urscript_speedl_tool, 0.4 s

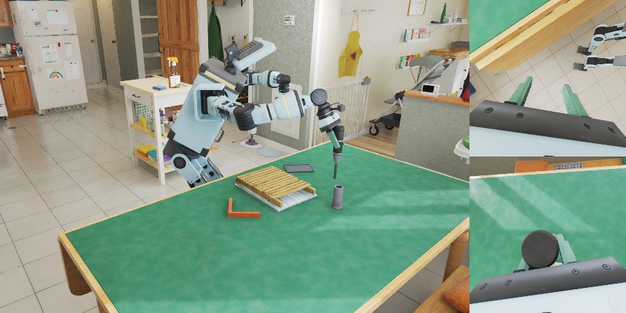R 426 517 1419, 41 86 -31, -60 0 -80, 36. L 319 623 2325, 2 94 -34, -99 6 10, 60. Base. Camera 804, 0 37 93, 100 0 0

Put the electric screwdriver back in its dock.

speedl(in_tool([-0.001, 0.007, 0.099, 0.01, 0.01, 0.01]), a=5) # right
rq_move(194) # right
speedl(in_tool([0.000, 0.000, 0.000, 0.00, 0.00, 0.00]), a=5) # left
rq_move(116) # left
set_base([0.000, 0.000, 0.000])
